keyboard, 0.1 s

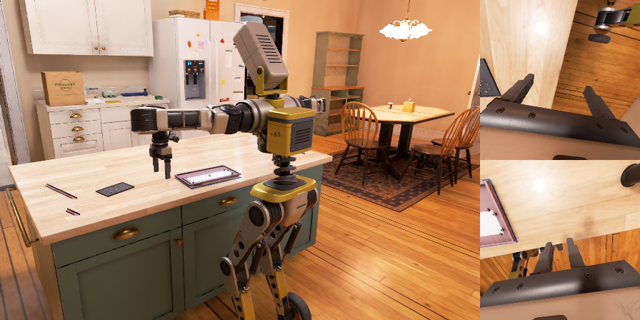R 134 481 1792, 0 100 0, 77 0 64, 27. L -326 479 1333, 0 100 0, 63 0 -77, 97. Base. Camera 620, 1 30 95, 100 -2 0

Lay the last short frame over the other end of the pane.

R> a5 s1 q1 L> s6 q1 B 0 0 1.9
